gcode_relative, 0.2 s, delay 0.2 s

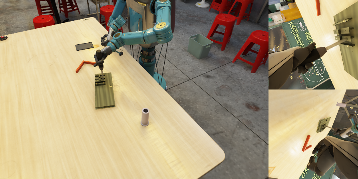R 449 -12 118, 77 -45 -46, 37 89 -24, 3, tips 17 34 106, 18 60 108, 6 43 74. L 603 355 178, 53 73 -43, -79 61 4, 0, tips 66 -96 78, 21 -31 71, 5 -29 59. Base. Camera 839 1181 833, -36 -61 -71, -87 50 1

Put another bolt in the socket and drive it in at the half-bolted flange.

T1 G91 G1 X0.0 Y0.0 Z0.0 A0.0 B0.0 C0.0 S2.9
